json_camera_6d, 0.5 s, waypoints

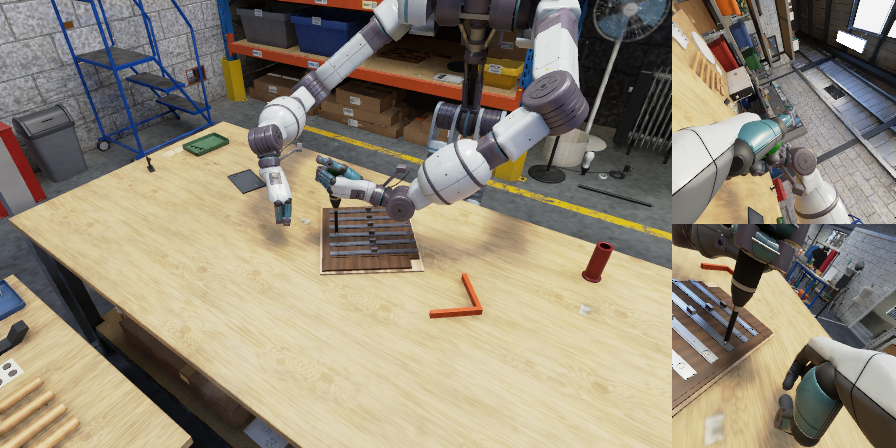R -159 -10 1325, 2 80 60, 21 58 -79, 0, tips 24 43 133, 27 74 136, 8 54 93. L -31 -178 1247, -56 -65 51, 82 -33 48, 0, tips 85 -117 98, 31 -59 103, 7 -54 94. Base. Camera 844, -3 -80 -60
{"right": {"position": [-0.159, -0.010, 1.325], "rotation": [0.978, -0.144, 0.154, 0.209, 0.578, -0.789], "gripper": 0.000, "thumb": [0.024, 0.043, 0.133], "index": [0.027, 0.074, 0.136], "middle": [0.008, 0.054, 0.093]}, "left": {"position": [-0.031, -0.178, 1.247], "rotation": [0.140, -0.687, -0.713, 0.816, -0.328, 0.476], "gripper": 0.000, "thumb": [0.085, -0.117, 0.098], "index": [0.031, -0.059, 0.103], "middle": [0.007, -0.054, 0.094]}, "base": [0.000, 0.000, 0.000]}

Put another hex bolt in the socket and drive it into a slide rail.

{"right": {"position": [-0.159, -0.011, 1.325], "rotation": [0.978, -0.143, 0.154, 0.209, 0.578, -0.789], "gripper": 0.000, "thumb": [0.024, 0.043, 0.133], "index": [0.027, 0.073, 0.135], "middle": [0.009, 0.055, 0.092]}, "left": {"position": [-0.034, -0.174, 1.248], "rotation": [0.143, -0.694, -0.705, 0.785, -0.355, 0.508], "gripper": 0.000, "thumb": [0.083, -0.118, 0.098], "index": [0.031, -0.059, 0.100], "middle": [0.007, -0.055, 0.090]}, "base": [0.000, 0.000, 0.000]}
